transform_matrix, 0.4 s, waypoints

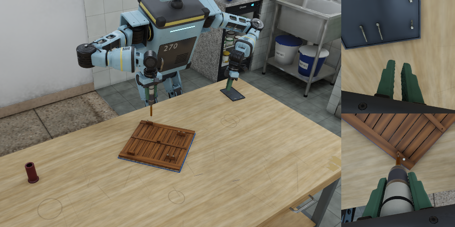R 330 -322 203, 1 0 -100, 2 -100 0, 31. L 324 240 75, 2 -20 -98, 88 -45 11, 12. Base. Camera 1628 -1096 1143, -67 47 -57, 56 83 3
right matrix: 1.000 0.018 0.006 0.330 0.018 -1.000 0.002 -0.322 0.006 -0.002 -1.000 0.203; gripper: 0.031
left matrix: 0.467 0.884 0.024 0.324 0.869 -0.454 -0.197 0.240 -0.163 0.113 -0.980 0.075; gripper: 0.012
base: 0.000 0.000 0.000

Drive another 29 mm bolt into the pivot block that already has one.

right matrix: 1.000 0.018 0.007 0.330 0.018 -1.000 0.000 -0.321 0.007 0.000 -1.000 0.204; gripper: 0.001
left matrix: 0.107 0.994 0.002 0.306 0.994 -0.107 -0.010 0.274 -0.010 0.003 -1.000 0.050
